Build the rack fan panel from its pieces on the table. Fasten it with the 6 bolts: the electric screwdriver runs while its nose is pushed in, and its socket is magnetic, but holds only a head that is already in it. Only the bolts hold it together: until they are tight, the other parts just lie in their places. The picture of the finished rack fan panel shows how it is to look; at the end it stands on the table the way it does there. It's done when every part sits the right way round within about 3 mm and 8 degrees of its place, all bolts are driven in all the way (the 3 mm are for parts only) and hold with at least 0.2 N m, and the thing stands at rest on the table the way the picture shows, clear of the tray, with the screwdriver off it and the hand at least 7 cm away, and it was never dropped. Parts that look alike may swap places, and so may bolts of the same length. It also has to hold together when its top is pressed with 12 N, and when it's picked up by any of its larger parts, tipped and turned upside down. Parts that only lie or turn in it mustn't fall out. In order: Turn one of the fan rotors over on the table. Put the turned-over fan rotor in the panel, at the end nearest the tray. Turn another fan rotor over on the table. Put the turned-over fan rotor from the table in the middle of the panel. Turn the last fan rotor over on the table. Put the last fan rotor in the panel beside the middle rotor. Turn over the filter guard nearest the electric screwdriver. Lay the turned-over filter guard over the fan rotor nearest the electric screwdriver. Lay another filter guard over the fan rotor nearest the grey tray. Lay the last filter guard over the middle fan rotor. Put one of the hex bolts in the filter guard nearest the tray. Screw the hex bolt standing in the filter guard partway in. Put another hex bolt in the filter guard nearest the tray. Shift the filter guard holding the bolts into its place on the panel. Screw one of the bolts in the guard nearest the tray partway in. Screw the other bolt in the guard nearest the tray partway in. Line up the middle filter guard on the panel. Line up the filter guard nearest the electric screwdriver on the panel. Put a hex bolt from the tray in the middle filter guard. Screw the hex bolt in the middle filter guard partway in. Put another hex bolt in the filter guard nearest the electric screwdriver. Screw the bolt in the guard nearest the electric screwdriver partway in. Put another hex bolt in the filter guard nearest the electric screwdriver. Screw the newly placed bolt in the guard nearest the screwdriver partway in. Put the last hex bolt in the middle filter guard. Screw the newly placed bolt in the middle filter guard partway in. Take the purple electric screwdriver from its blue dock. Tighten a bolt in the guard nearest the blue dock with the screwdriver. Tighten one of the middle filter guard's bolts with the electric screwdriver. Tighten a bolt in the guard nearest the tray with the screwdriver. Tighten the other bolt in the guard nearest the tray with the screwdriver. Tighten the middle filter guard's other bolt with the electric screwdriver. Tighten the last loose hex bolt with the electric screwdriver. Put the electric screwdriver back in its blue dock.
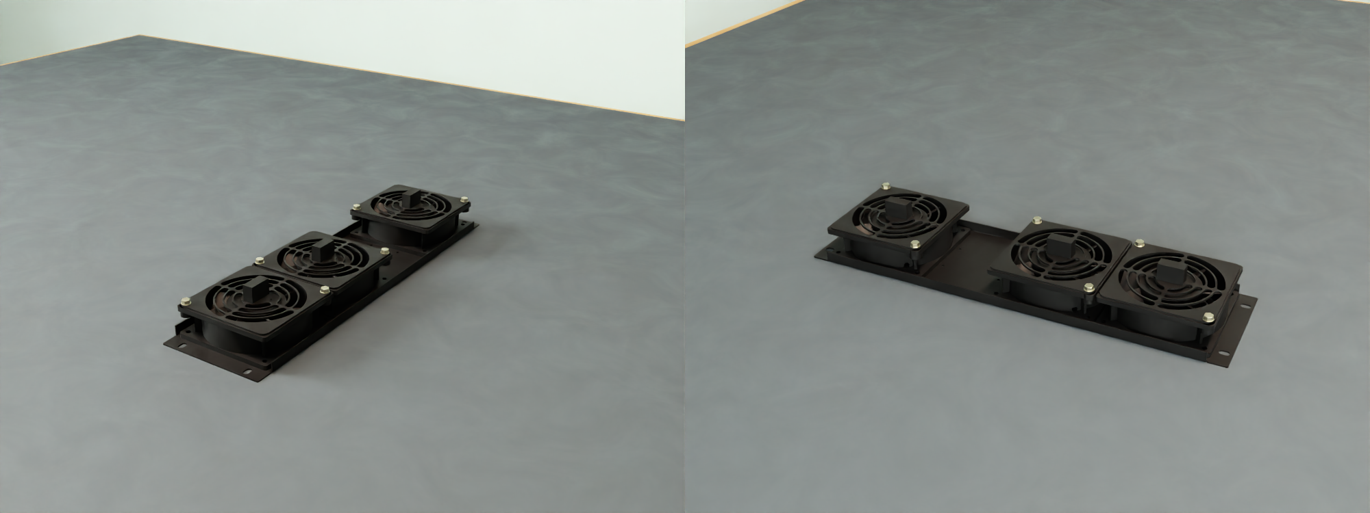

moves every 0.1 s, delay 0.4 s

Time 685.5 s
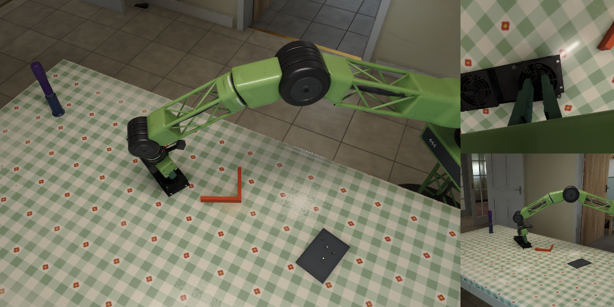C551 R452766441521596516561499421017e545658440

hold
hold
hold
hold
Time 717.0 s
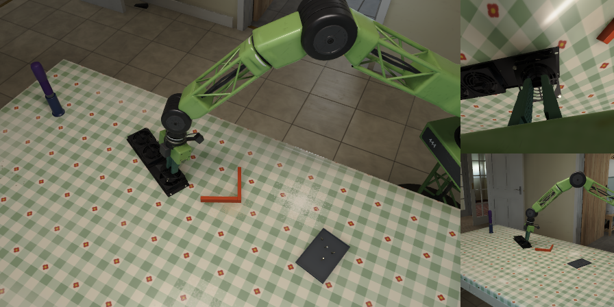C551 R453761442483598488561501420017e557631451

hold
hold
hold
hold
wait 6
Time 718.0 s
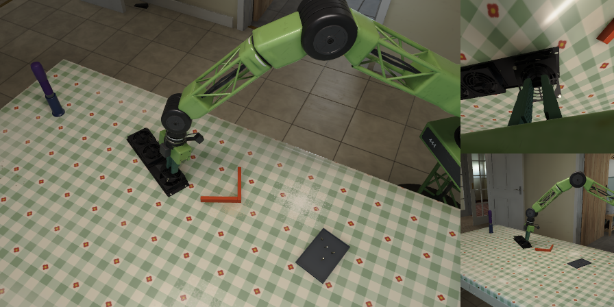C551 R453761442483598488561501420017e557631451

hold
hold
hold
hold
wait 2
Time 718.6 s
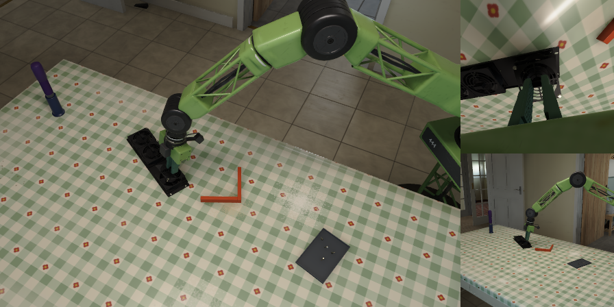C551 R453761442483598488561501420017e557631451

hold
hold
hold
hold
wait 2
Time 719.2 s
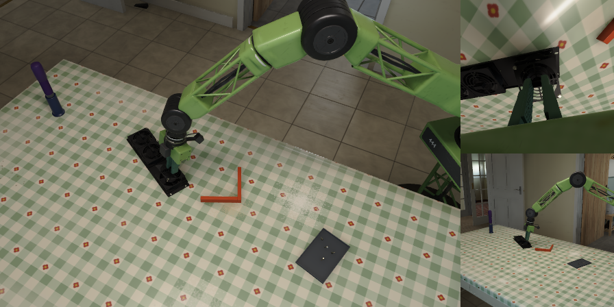C551 R453761442483598488561501420017e557631451

hold
hold
hold
hold
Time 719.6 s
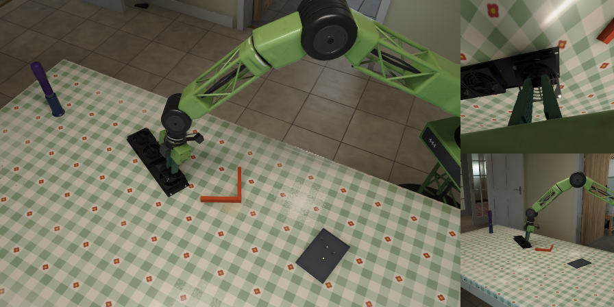C551 R453761442483598488561501420017e557631451

hold
hold
hold
hold
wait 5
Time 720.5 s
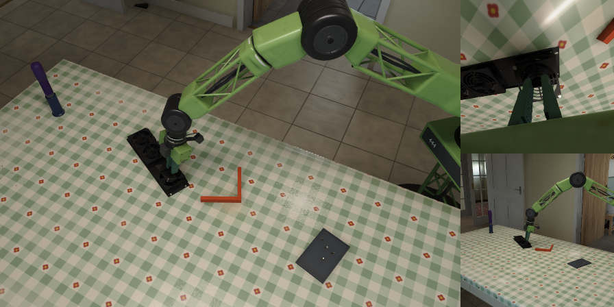C551 R453761442483598488561501420017e557631451

hold
hold
hold
R500501500501500498500
R500502500504500494500
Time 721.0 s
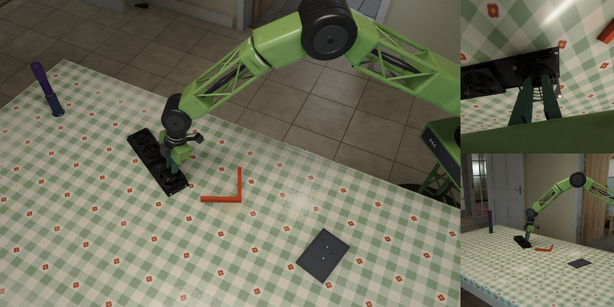C551 R453761442483598488561501420017e557631451

R500503500507500491500
R500504500508500489500
R500504500509500488500
R500505500509500488500
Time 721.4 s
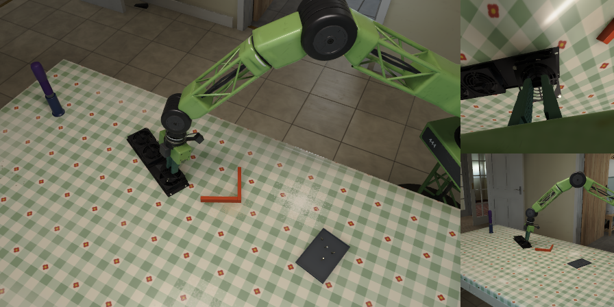C551 R453761442484598489561501421017e556631451

R499503499509500488500
R500503500509500488500
R500504500508500489500
R501502501507500492500
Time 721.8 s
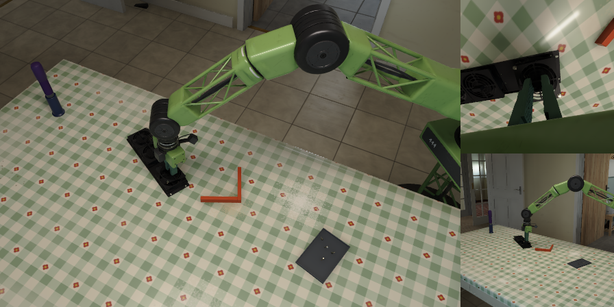C551 R453762442499600499561500421017e552640447

R500502500505500495500
hold
R499502500500500499500
R500501500
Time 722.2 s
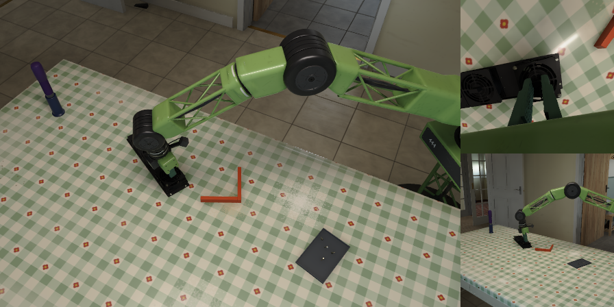C551 R452763441516598511561499421017e547653442

R500502500
hold
R500501500
hold
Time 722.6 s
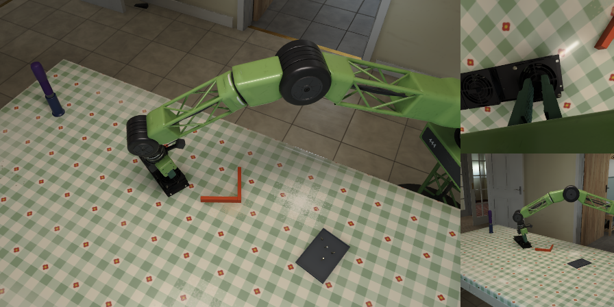C551 R452764441521596516561500421017e545657440

R500501500
hold
hold
hold
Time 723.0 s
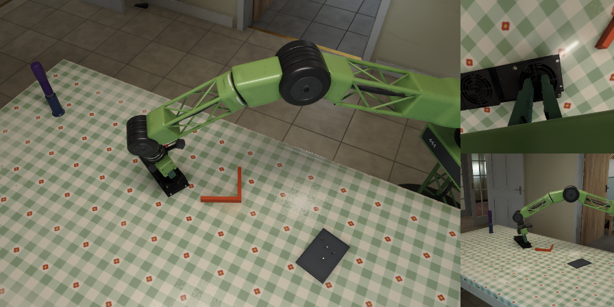C551 R452765441521597515561499421017e545658440

hold
hold
hold
hold
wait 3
